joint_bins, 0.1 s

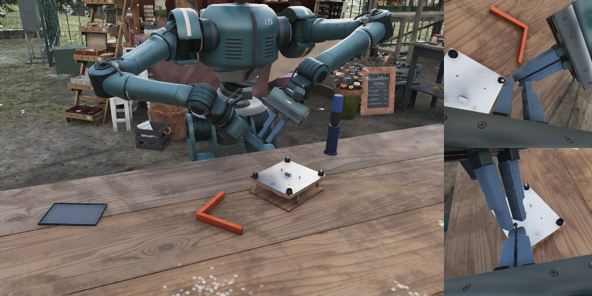R joints 63 56 -73 105 -68 56 -56, 442 -114 162, 0 74 -67, 100 0 1, 2. L joints 100 18 -111 96 -67 36 21, 440 -89 181, 1 -60 -80, -71 -56 42, 15. Torso joints 382. Base. Camera 1269 -522 557, -86 31 -41, 34 94 0

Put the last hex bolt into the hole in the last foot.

128 128 128 128 128 128 128 0 127 128 128 128 128 128 128 35 128 128 128 128
